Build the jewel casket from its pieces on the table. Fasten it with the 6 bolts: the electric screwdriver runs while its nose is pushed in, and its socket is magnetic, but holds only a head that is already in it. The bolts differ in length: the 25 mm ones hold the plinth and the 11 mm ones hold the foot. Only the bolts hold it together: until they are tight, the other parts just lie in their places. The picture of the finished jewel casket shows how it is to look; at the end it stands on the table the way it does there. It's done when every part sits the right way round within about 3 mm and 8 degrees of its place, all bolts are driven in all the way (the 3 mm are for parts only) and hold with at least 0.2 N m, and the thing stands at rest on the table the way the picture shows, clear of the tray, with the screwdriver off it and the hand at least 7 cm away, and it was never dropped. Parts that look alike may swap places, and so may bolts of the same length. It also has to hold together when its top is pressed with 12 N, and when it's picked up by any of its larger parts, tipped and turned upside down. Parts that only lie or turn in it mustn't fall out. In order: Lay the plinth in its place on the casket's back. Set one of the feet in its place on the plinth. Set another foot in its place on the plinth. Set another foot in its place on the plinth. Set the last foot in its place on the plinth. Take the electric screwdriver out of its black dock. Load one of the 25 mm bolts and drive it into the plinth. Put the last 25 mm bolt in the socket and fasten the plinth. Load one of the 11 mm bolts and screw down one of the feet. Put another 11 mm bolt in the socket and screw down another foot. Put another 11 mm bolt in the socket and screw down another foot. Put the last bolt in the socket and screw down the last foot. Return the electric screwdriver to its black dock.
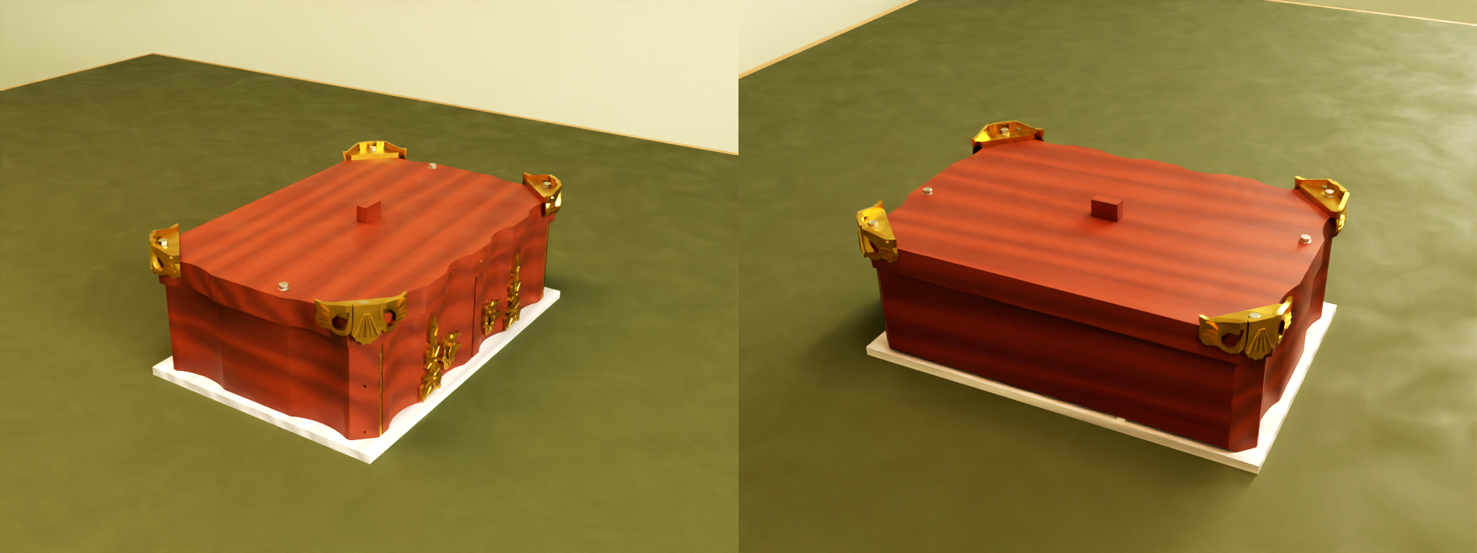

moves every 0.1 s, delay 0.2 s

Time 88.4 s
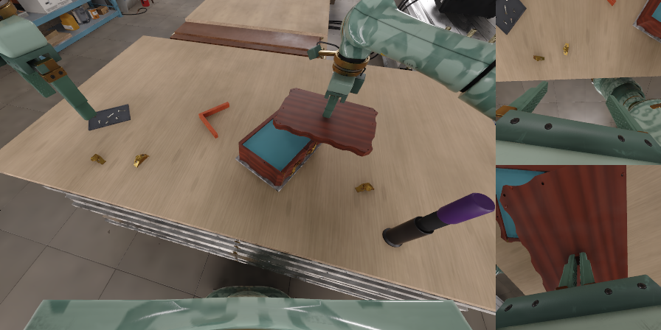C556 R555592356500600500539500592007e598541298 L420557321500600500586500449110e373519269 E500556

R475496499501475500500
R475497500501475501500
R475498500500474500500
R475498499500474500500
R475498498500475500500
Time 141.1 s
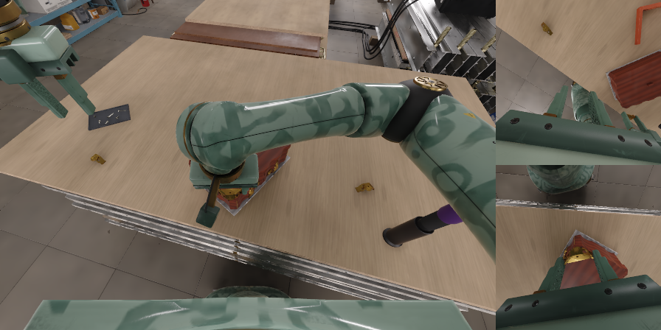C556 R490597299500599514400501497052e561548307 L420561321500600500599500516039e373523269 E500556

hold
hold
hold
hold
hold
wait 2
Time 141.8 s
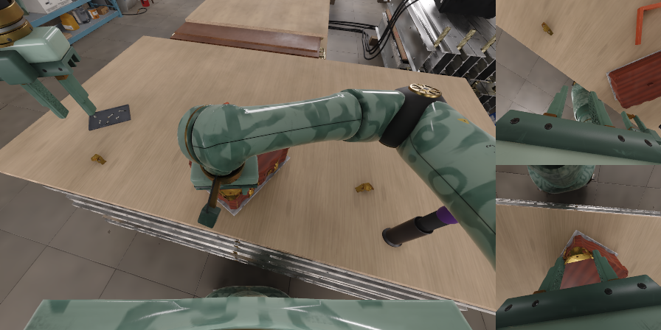C556 R490598299500599514400501497052e561551306 L420562321500600500599500516039e373523269 E500556

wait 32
R500500500
R500506502
R500515505500500501500
R500519505
R501517504
R501511502
R500505500
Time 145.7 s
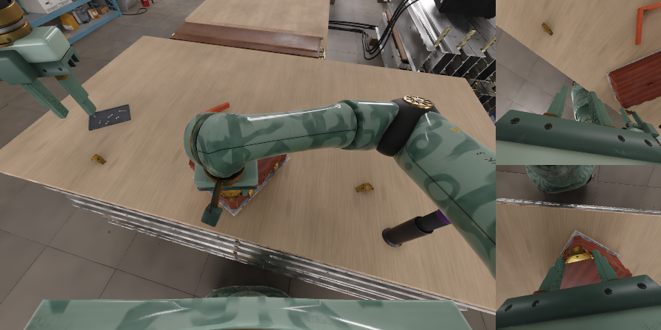C556 R490604301500599514400500497052e562556305 L420562321500600500599500516039e373523269 E500556

R500502500
R500502500
hold
R500501501
R500500502
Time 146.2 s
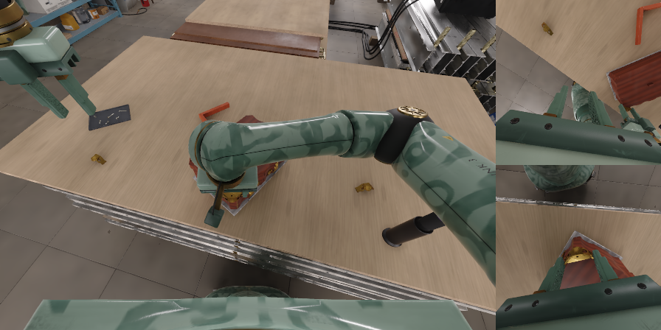C556 R490607302499599514400500497052e562559304 L420562321500600500599500516039e373523269 E500556

R500500502
R500500502
R500500502
R501500503
R501501503 L499500500
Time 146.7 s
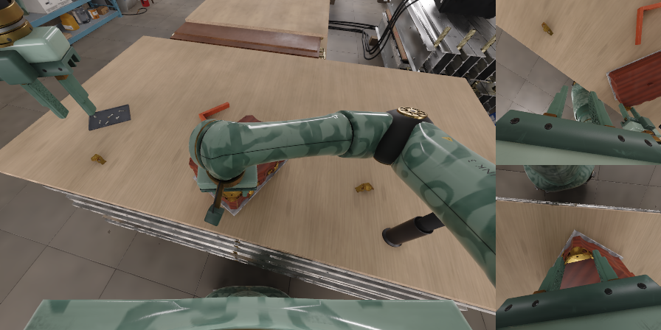C556 R490608302499599514400500497052e562559304 L420562321500600500599500516039e373523269 E500556

hold
R500501502
R499501502
R498501502
hold
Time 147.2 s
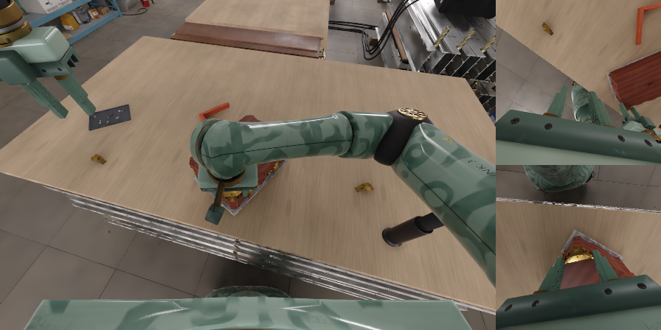C556 R490608303499599514400500497052e562560304 L420562321500600500599500516039e373523269 E500556

R499502501
hold
R499503500
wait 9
R500502500
R500501500500500501514
R500501500500500500505
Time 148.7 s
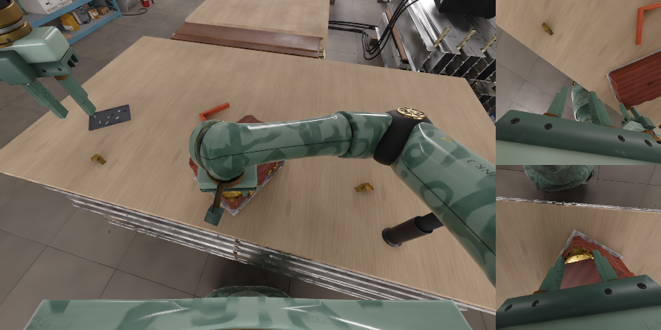C556 R490608303499599514400500497052e562559304 L420562321500600500599500516039e373523269 E500556

R500501499500500500500
R500499499
R500499500500500500506
R500499500
R500498499500500500506
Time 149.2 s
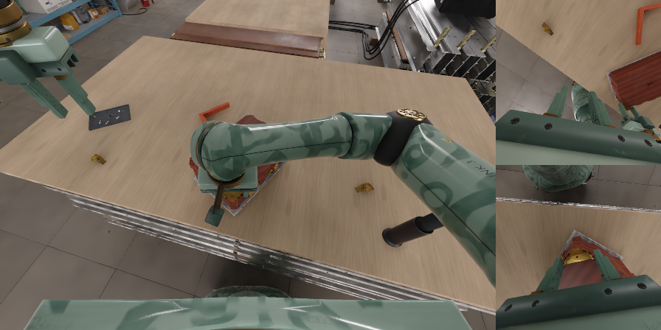C556 R490608302499599514400499497057e562560304 L420562321500600500599500516039e373523269 E500556

R500497499
R500497499
R500494499
R500489498
R500483499
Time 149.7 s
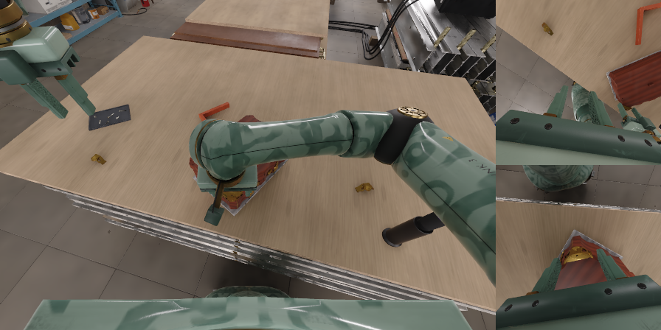C556 R490607302499599514400500497067e562559304 L420562321500600500599500516039e373523269 E500556

R501478500
R501479500
R500484500
R499491499e498496501
R499496499
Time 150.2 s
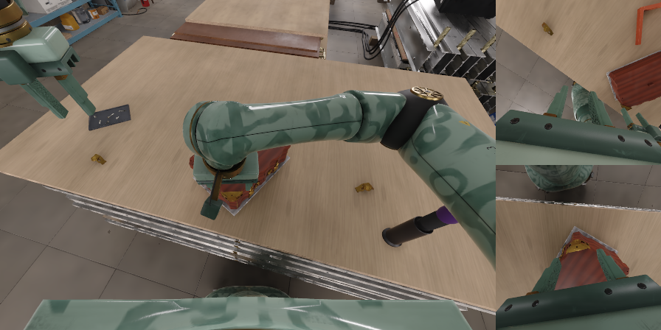C556 R490598302499599514400499497067e562551306 L420562321500600500599500516039e373523269 E500556

R500499500
hold
hold
hold
hold
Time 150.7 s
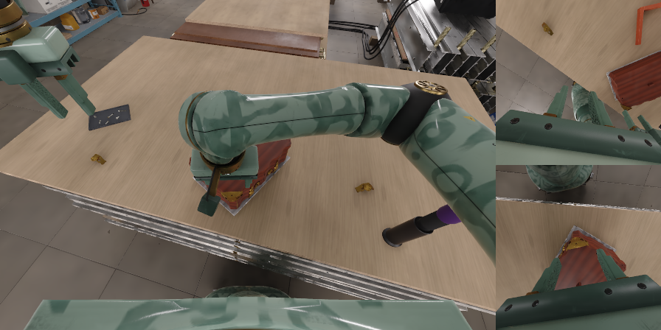C556 R490596302499599514400500497067e562550306 L420562321500600500599500516039e373523269 E500556

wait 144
R500497499499500500500
R500485498495500500500
R500475497492500499500
R500474497491500499500
R500478496492500499500
R501488497
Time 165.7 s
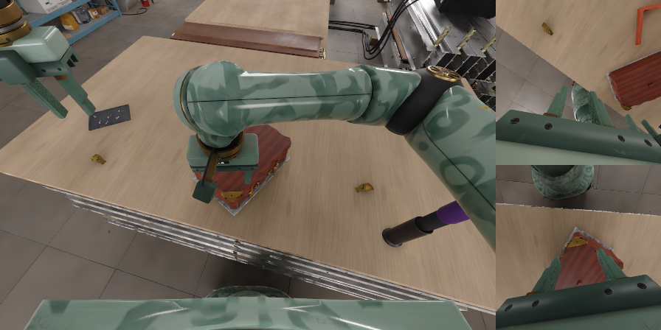C556 R490588301500600506400500497067e562545307 L420562321500600500599500516039e373523269 E500556

hold
hold
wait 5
B500500499
B500497491
B500493478
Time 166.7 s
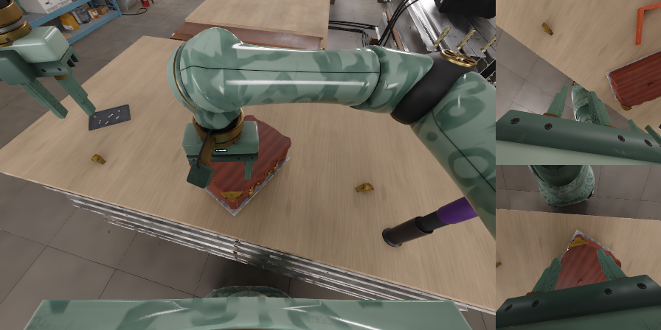C556 R490584301501600501400501497067e561540308 L420562321500600500599500516039e373523269 E500556

B499488465
B499484453
B499481443
B498478435
B498476430
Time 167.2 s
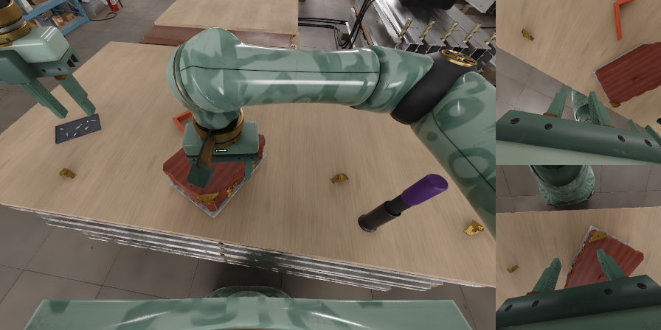C556 R490584301501600501400501497067e558540309 L420562321500600500599500516039e370523266 E500556

B498476429
L501499499 B498477431
B498479436
B498481444
B499484454
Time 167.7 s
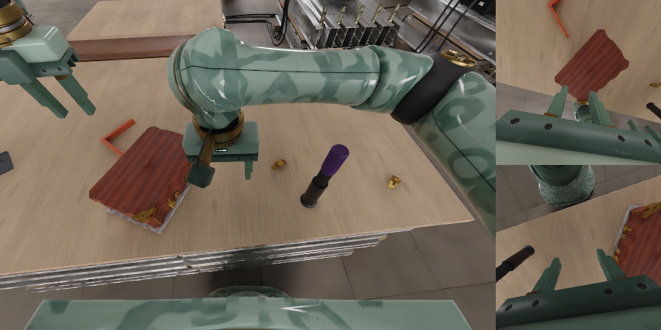C556 R490584301500600500400500497067e558540309 L420562321500600499599500516039e370523266 E500556

B500489466
B500494480
hold
hold
hold
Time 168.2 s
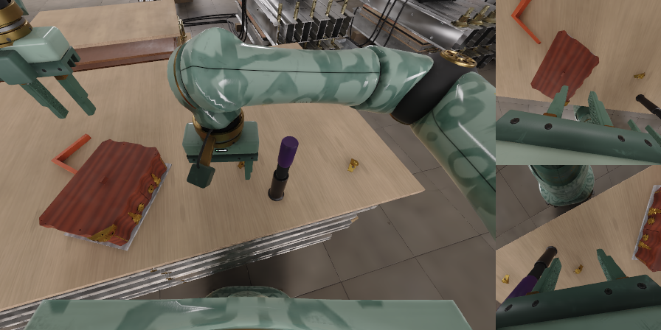C556 R490584301500600500400500497067e561540308 L420562321500600499599500516039e372523269 E500556

hold
hold
hold
hold
hold
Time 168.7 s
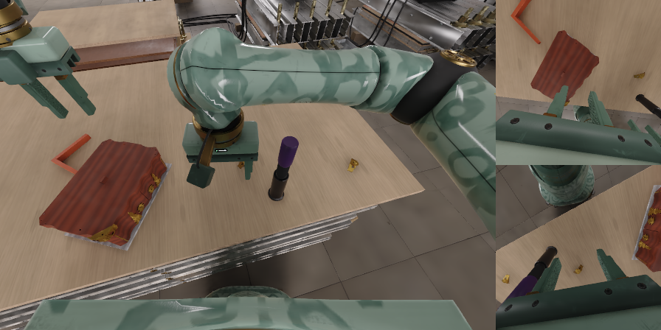C556 R490584301501600501400501497067e561540308 L420562321500600500599500516039e373523269 E500556

hold
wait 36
R501500500500501500495
R504499509500507500500
R509499521500515500492
R514500531500523500500
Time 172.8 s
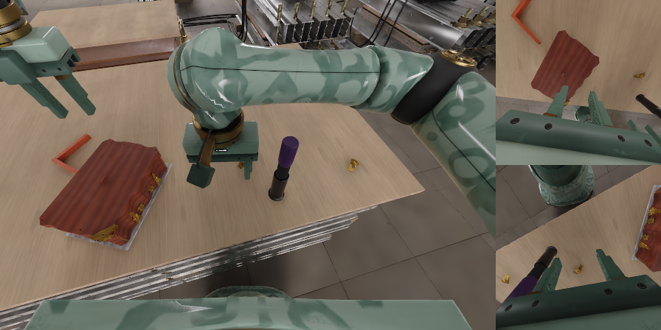C556 R490584301501600500400501498062e561540308 L420562321500600500599500516039e373523269 E500556

R517500538500529500492
R519499540500531500500
R520498540500532501496
R520499541501533501500
R519500542501533500500e507498499
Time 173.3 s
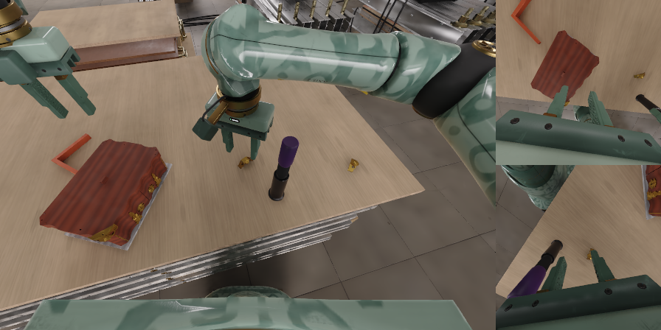C556 R499584320501600500412501547042e571536307 L420562321500600500599500516039e373523269 E500556

R518500542500532500500
R516500541500532500500
R516499541501533500500
R518498541501533500500
R519498540501533500500
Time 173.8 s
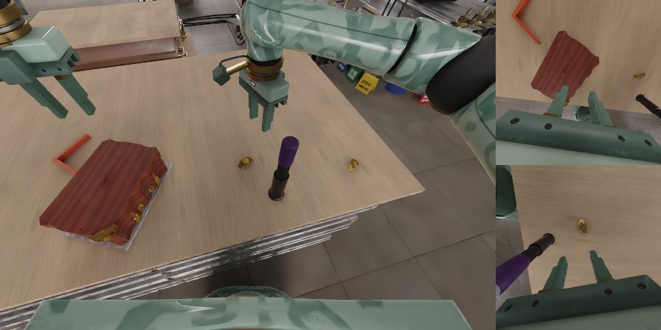C556 R509584344500600499457501590042e571534307 L420562321500600500599500516039e373523269 E500556

R520499539501533500500
R526505528501534500500
R533510514501535500500
R539513499500534500500
R541514488500533500500
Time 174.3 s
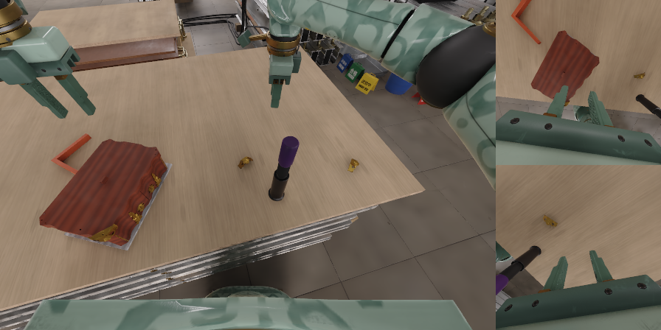C556 R522585362499600500522500598042e571533307 L420562321500600500599500516039e373523269 E500556

R541514484500533500500
R541515485500533501500
R541515485499532501500
R542515485499532500500
R541515485499533500500
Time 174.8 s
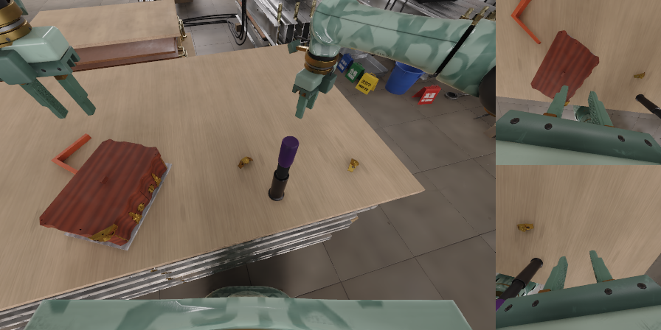C556 R543593357499600501572500569042e590534302 L420562321500600500599500516039e373523269 E500556

R540516485499533500500
R540516485499532500500
R542515484500532500500
R543515483500533500500e527499477
R542515483500532500500
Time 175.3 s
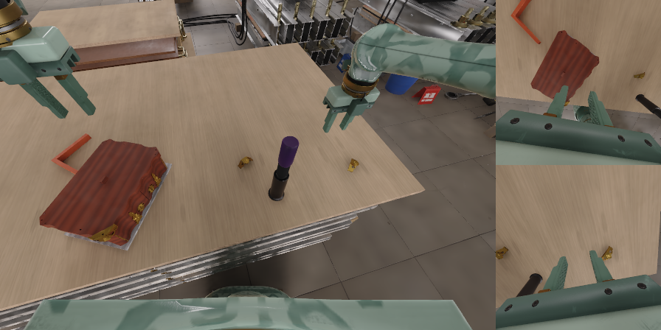C556 R568603348499600501600501507042e611535289 L420562321500600500599500516039e373523269 E500556

R535516485499530500500
R526518487499527500500
R514517492500518500500
R505514497500507500500
R501510498
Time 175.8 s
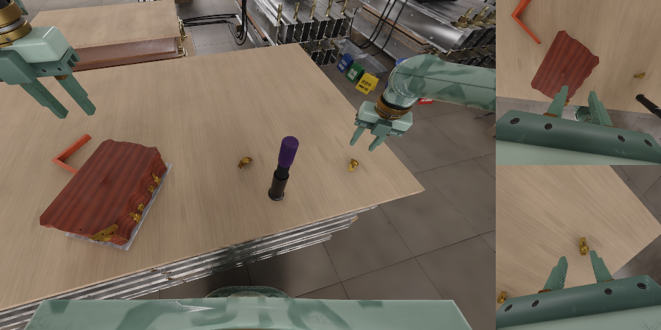C556 R586612340499600501588501452042e620537280 L420562321500600500599500516039e373523269 E500556

R499506499500500500500
R499503499
R500502499
hold
hold
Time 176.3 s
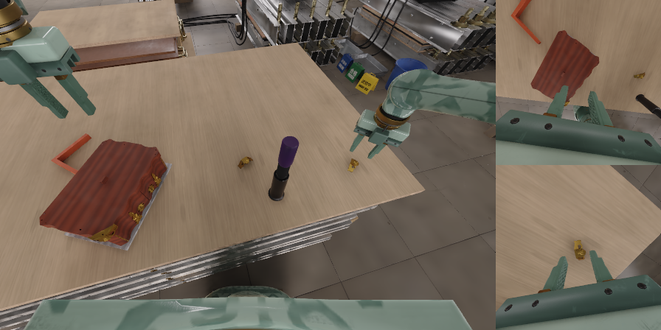C556 R587617340499600501586501449042e620539280 L420562321500600500599500516039e373523269 E500556

hold
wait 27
R499505498
R498516495500501500500
R497522493
R498521495501501500500
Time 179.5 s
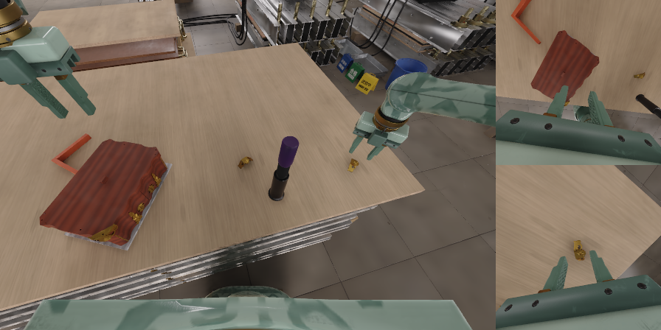C556 R586619339499600501586501449042e620539280 L420562321500600500599500516039e373523269 E500556

R499515498
R499509499
R500504500
R500503500
hold
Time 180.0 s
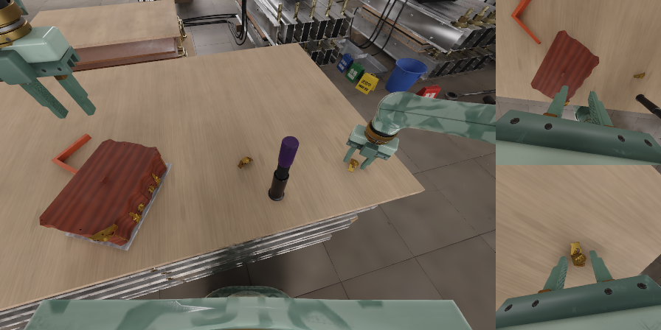C556 R586628338499600501586501448042e619543280 L420562321500600500599500516039e373523269 E500556

R500500499
R500499499500500500493
hold
R500500500500500500493
hold
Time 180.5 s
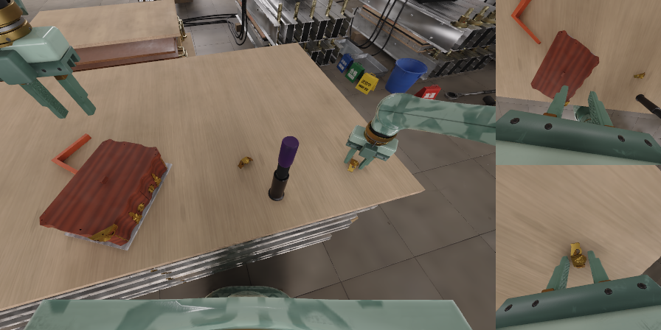C556 R586628338499600501586501448035e619544280 L420562321500600500599500516039e373523269 E500556

R500500499500500500493
hold
R500499499500500500493
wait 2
R500499500500500500504
hold
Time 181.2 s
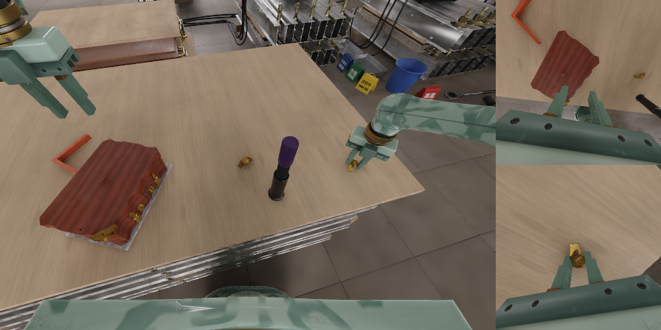C556 R586628338499600501586501448025e619544280 L420562321500600500599500516039e373523269 E500556

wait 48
R501493499 L505499500501503499506
R501482499 L513499500501508498500
R495472501500498504500 L521499500502513498511
R487465504500494508500 L527499501503517497500
R479463509501492511500 L532499501503519496509
R471466513501492513500 L536499501504521496500
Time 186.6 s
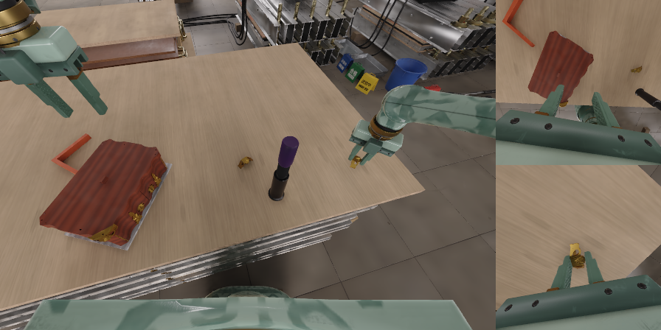C556 R584619338495600501587505450025e621540279 L427562321503600502600497502054e375523273 E500556

R467468515502492513500e492491510 L537499501505522496507
R466467516502491513500 L537500500504522496500
R465465516502491513500 L536500500505522496500
R464466516503492513500 L535500500506522496500
R464466516504492513500 L536500499506522496500
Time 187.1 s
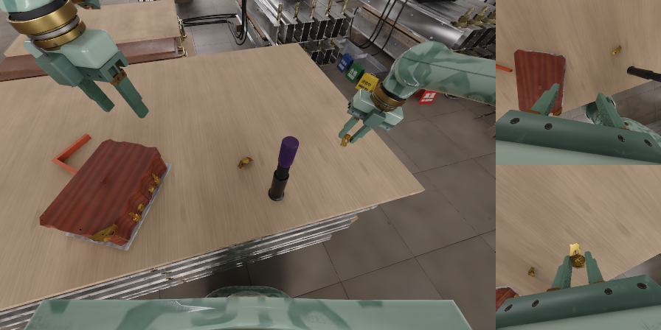C556 R569602345474596502590525464025e618536282 L445561322511599506593492465070e381525280 E500556

R464465516504492513500 L537500499506522496500
R464464515504492513500 L537500500507521497505
R464464513504492514500 L538500501507521497500e522513519
R463470503505492514500 L539500501507522497500
R462482486506493514500 L538500502508521497497
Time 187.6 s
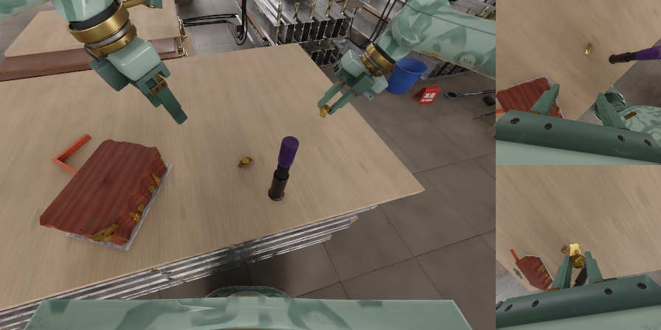C556 R550583354451587501585548481025e610534290 L465562322520597511570493429074e390529290 E500556

R462491473506493514500 L537499501509520497500
R463494467506494514500 L536497500509521498500
R465497465507494513500e513513489 L532497500509520498500
R465500464507494514500 L528498500508517498500
R466500465506494513500 L522499499506513498500
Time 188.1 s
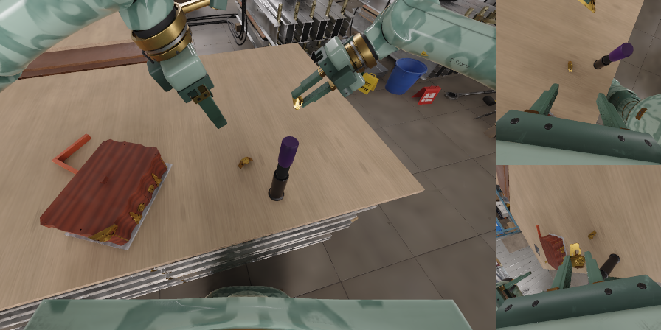C556 R527574344428570502570572500025e613540288 L488561323531594515531505405072e407536301 E500556

R468498468505495512500 L517498499505509499500
R474497474504496510500 L512498499504506499500
R482498482503497507500 L507499500502505499500
R489499489502498504500 L505500500501503500500
R493499493501499502500 L503499500501502500500e504504501
